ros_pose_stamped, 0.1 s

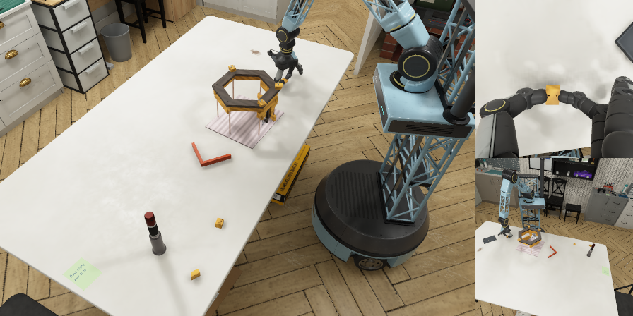R 547 -298 22, -4 -4 -100, -51 -86 6, 16, tips 0 -23 158, 30 115 166, 0 16 160, -30 110 168. Base. Camera 581 1306 1154, 9 -67 -73, -99 -13 0
pose: {position: {x: 0.5468, y: -0.2977, z: 0.0222}, orientation: {x: 0.965, y: -0.262, z: -0.013, w: 0.027}}
gripper: {position: 0.0157}
thumb: {thumb_x: 0.0000, thumb_y: -0.0228, thumb_z: 0.1577}
index: {index_x: 0.0303, index_y: 0.1146, index_z: 0.1656}
middle: {middle_x: 0.0000, middle_y: 0.0161, middle_z: 0.1602}
ring: {ring_x: -0.0303, ring_y: 0.1100, ring_z: 0.1676}
base: {forward: 0.0000, left: 0.0000, turn_left: 0.000}

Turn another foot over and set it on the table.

pose: {position: {x: 0.5477, y: -0.2966, z: 0.0131}, orientation: {x: 0.963, y: -0.266, z: -0.013, w: 0.027}}
gripper: {position: 0.0010}
thumb: {thumb_x: 0.0000, thumb_y: -0.0212, thumb_z: 0.1566}
index: {index_x: 0.0303, index_y: 0.1169, index_z: 0.1635}
middle: {middle_x: 0.0000, middle_y: 0.0134, middle_z: 0.1583}
ring: {ring_x: -0.0303, ring_y: 0.1103, ring_z: 0.1671}
base: {forward: 0.0000, left: -0.0001, turn_left: 0.000}
